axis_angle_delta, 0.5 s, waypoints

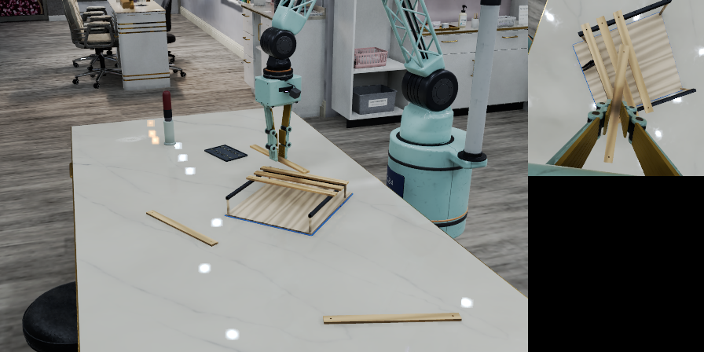R 586 72 130, 0 0 -100, 95 31 0, 21. Base. Camera 1128 1802 786, -25 -89 -38, -96 28 -1

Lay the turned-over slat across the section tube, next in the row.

position: 1.8 10.0 0.6; rotation: 0.01 0.02 1.00 17.1; gripper: 1.0
base: 0.0 0.0 0.0
